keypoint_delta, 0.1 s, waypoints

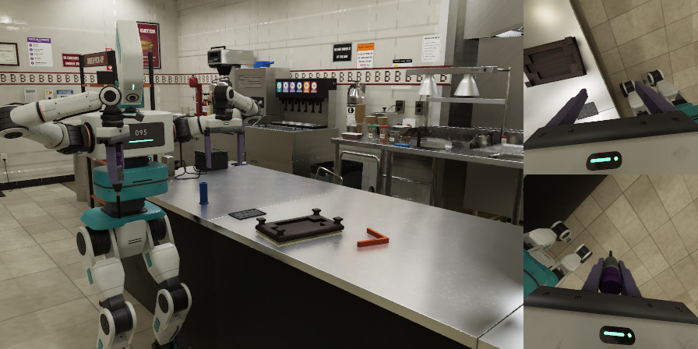R -458 296 1369, 0 100 0, -15 0 -99, 33. L -140 296 1648, 0 100 0, -90 0 -44, 114. Base. Camera 588, 0 20 98, 100 0 0

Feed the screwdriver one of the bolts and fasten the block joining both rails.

R500499499494500468504500533 L500500499 B531500500
